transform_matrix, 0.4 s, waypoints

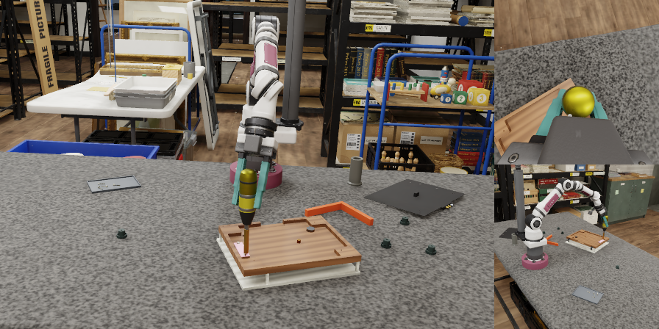R 587 -7 176, 44 -13 -89, -28 -96 0, 37. Camera 1596 27 608, -94 -3 -33, -5 100 4
matrix: 0.854 -0.285 0.436 0.587 -0.254 -0.959 -0.128 -0.007 0.455 -0.001 -0.891 0.176; gripper: 0.037

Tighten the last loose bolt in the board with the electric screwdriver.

matrix: 0.891 0.006 0.455 0.587 0.005 -1.000 0.003 -0.005 0.455 0.000 -0.891 0.176; gripper: 0.001
